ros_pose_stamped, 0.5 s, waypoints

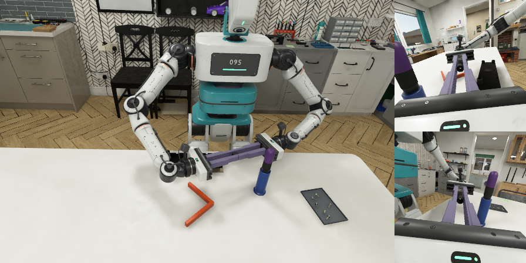R 425 -20 123, -35 94 0, 94 35 0, 19. L 416 3 123, 35 -94 0, -94 -35 0, 19. Base. Camera 1098 -203 718, -81 5 -58, 3 100 4
right_pose: {position: {x: 0.4249, y: -0.0199, z: 0.1233}, orientation: {x: -0.405, y: -0.581, z: -0.403, w: 0.579}}
right_gripper: {position: 0.0189}
left_pose: {position: {x: 0.4165, y: 0.0027, z: 0.1233}, orientation: {x: 0.579, y: -0.406, z: 0.581, w: 0.403}}
left_gripper: {position: 0.0193}
base: {forward: 0.0000, left: 0.0000, turn_left: 0.000}

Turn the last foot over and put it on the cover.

right_pose: {position: {x: 0.4250, y: -0.0198, z: 0.1234}, orientation: {x: -0.406, y: -0.581, z: -0.403, w: 0.579}}
right_gripper: {position: 0.0001}
left_pose: {position: {x: 0.4144, y: 0.0067, z: 0.1233}, orientation: {x: 0.579, y: -0.406, z: 0.580, w: 0.404}}
left_gripper: {position: 0.0333}
